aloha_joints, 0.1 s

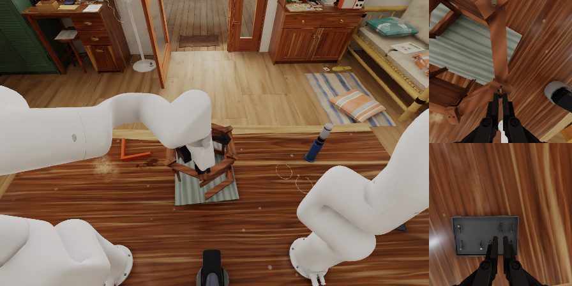R joints -48 11 -17 131 12 49 -151, 250 -693 72, 3 20 -98, 97 -23 -2, 8. L joints 48 -17 4 134 1 63 -9, 292 29 231, 0 0 -100, -87 -50 0, 6. Camera -83 -3 804, 64 -2 -77, -4 -100 0
[0.846, -0.298, 0.062, 2.338, 0.023, 1.102, -0.154, 0.07, -0.846, 0.188, -0.295, 2.287, 0.216, 0.854, -2.635, 0.09]

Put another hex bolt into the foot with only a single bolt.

[0.846, -0.297, 0.061, 2.336, 0.023, 1.103, -0.154, 0.00, -0.855, 0.201, -0.290, 2.287, 0.236, 0.838, -2.672, 0.10]
